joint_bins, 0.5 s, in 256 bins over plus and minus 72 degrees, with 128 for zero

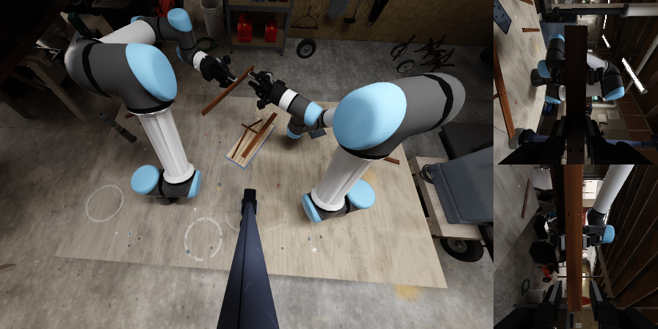R joints 19 17 130 237 54 90, 469 16 341, 57 82 0, 0 0 100, 36. L joints -2 23 84 17 37 -90, 464 105 338, -58 -82 0, -1 0 100, 23. Camera -103 4 839, 37 3 -93, 7 -100 0

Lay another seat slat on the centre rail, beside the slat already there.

129 129 126 128 129 128 108 128 128 128 128 128 128 43
